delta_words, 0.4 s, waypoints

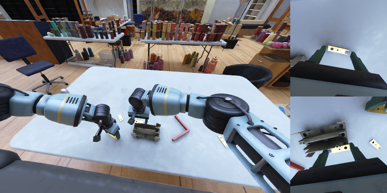R -32 524 311, 0 100 0, -99 0 15, 67. L -197 575 256, 0 100 0, -89 0 46, 80. Base. Head 7 45. Camera 600, 0 70 71, 100 0 0

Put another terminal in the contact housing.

R down 26 tipaway 0 close 10 B500500500
